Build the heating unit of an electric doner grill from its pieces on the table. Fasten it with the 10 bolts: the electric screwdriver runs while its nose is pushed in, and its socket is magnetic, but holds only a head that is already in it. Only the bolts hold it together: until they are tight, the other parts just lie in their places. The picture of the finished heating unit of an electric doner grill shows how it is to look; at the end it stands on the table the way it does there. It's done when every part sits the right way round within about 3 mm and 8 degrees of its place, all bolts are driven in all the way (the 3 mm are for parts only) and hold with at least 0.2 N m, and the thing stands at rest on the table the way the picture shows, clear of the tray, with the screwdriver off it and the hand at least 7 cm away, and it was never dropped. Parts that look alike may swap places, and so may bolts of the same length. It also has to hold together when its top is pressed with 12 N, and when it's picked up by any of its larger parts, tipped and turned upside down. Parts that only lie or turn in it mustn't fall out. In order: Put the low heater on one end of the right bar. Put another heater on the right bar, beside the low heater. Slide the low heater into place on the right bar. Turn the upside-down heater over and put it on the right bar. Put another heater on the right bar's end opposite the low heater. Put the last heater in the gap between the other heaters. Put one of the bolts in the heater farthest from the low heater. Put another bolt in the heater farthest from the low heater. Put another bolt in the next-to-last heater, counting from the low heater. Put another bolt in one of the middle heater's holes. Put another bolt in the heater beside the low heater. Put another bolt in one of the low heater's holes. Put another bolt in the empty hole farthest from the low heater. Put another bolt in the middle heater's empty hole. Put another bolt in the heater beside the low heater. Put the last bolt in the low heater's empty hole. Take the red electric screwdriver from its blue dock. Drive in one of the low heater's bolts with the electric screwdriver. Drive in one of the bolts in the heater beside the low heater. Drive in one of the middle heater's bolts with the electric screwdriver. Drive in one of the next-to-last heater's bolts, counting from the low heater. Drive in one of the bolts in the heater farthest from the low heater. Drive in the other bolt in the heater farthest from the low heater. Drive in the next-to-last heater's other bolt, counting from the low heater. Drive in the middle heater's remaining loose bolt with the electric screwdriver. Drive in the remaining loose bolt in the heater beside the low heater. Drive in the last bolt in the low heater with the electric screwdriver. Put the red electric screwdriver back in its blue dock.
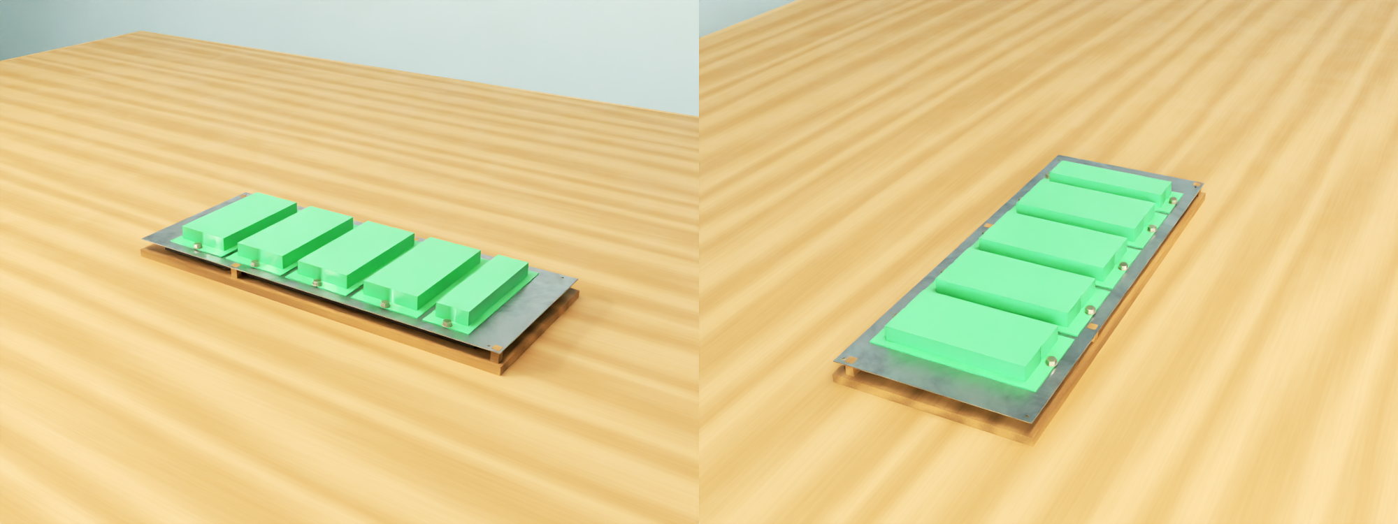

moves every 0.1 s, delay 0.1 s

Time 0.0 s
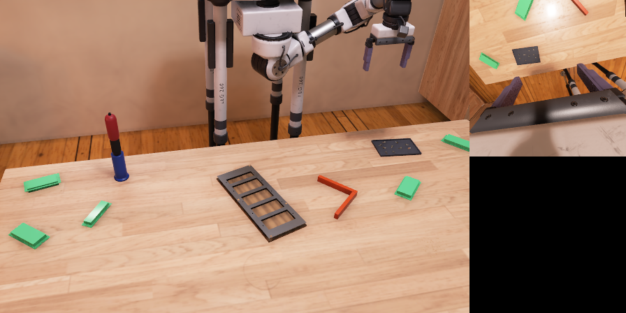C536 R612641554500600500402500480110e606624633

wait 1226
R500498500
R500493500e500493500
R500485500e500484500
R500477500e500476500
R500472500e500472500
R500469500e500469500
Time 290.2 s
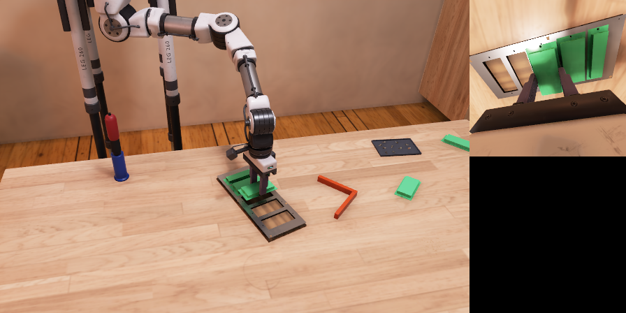C536 R516715498499600500451499587042e491622578

hold
R500500500500500500500
hold
hold
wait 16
R500497500
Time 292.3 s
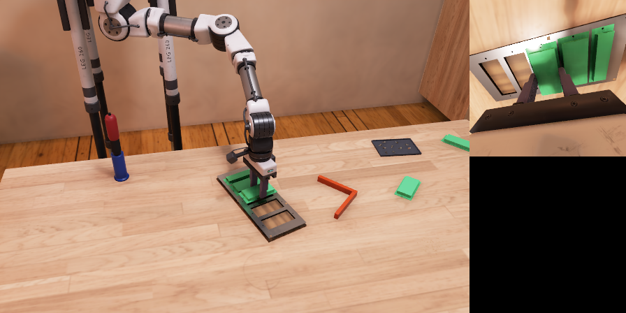C536 R516716498500600500451500587042e491623577

hold
hold
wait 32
R500502500498500498500
R500504499496500496500
R500504500496500496500
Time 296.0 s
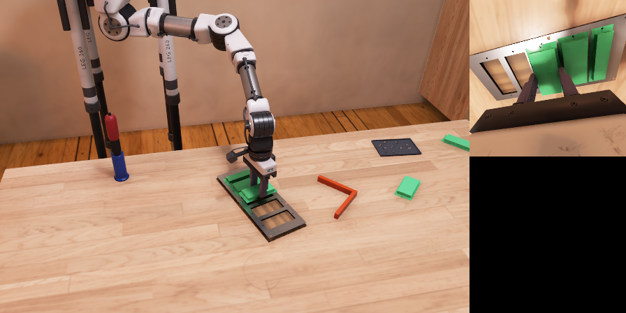C536 R516716497502600499451502587042e491622579

R499502499496500496500
R499502499
R500501500
R499501501
R498500501
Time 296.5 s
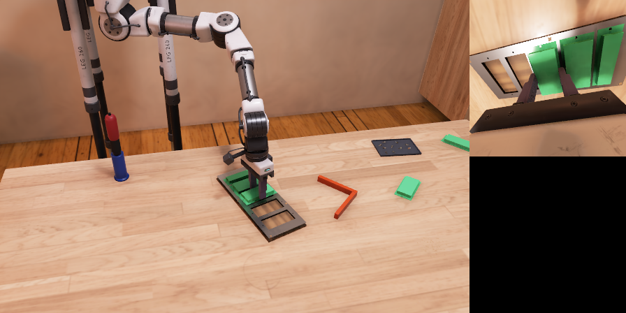C536 R516717497506600494451508587042e492622581

R497499501
hold
R499499500501500501500
R499501500502500503500
R499501500503500504500
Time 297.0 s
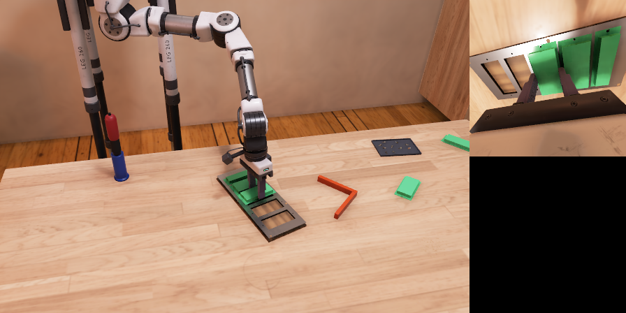C536 R515717498505600495451507587042e492622580

R500502500503500504500
R501501500502500503500
R501502500502500502500
R501501499501500501500
R501501499
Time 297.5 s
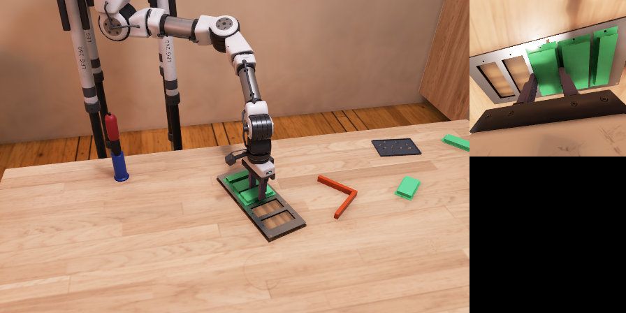C536 R515718498499600499451500587042e491625578

hold
R501501500
R500502500
hold
hold
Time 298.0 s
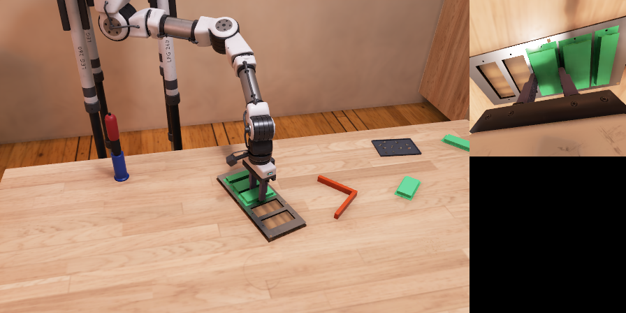C536 R516718497499600499451500587042e491625578

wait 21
R500501500
R500498500
R500493500
R500490500
R500490500
R500494500e500494499
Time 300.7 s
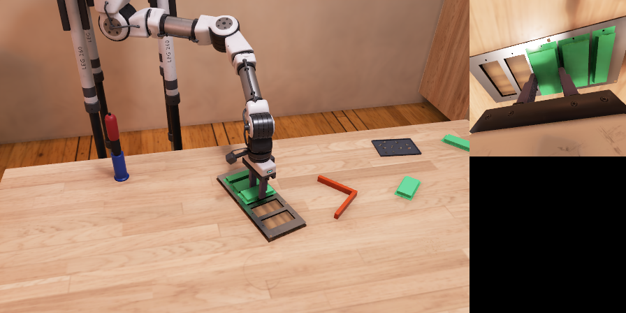C536 R516716497499600499451500587042e491623578

hold
hold
hold
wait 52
R500502501502500502500
R500505502504500504500
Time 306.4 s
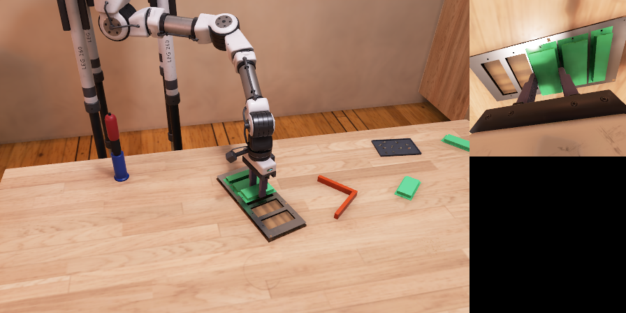C536 R516715497498600500451499587042e491623577

R499506501505500505500
R499504499504500505500
hold
R501501500
R502500500
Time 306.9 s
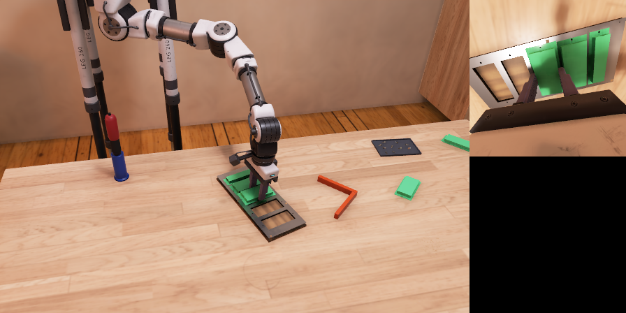C536 R515717497492600505451491587042e490626573

R503500500
R503500499
R503500499
R502500499499500499500
R501501499498500497500
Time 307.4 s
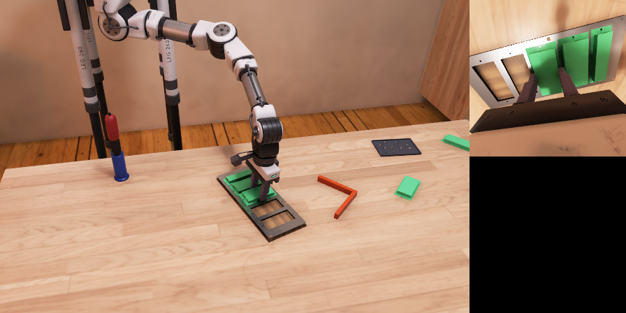C536 R516718497492600505451491587042e489627573

R501502499497500496500
R501502499497500496500
R501502499497500496500
R501501500
R501501500498500498500
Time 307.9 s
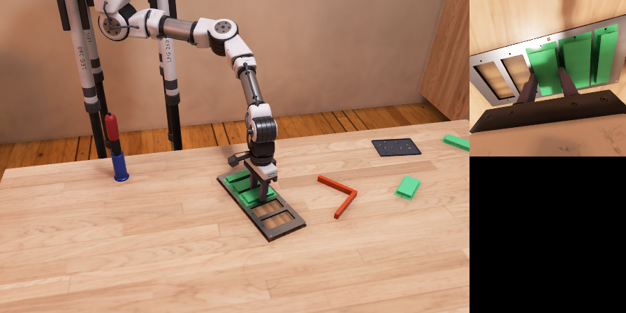C536 R516719497498600501451498587042e490626576

R500501500
hold
R500502500
hold
hold
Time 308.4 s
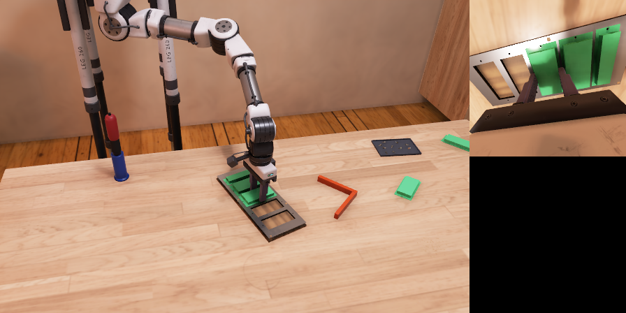C536 R516719497499600500451499587042e491626577

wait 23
R500500500500500500514
R500500500500500500505
hold
hold
hold
hold
R500498500
R500495500
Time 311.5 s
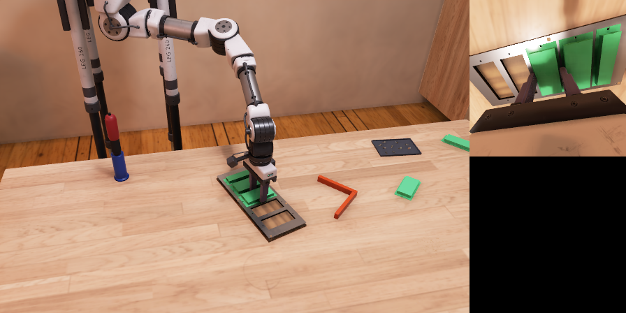C536 R516719497499600500451499587047e491626577

R500492500e500492500
R500491500
R500493500
hold
R500499500
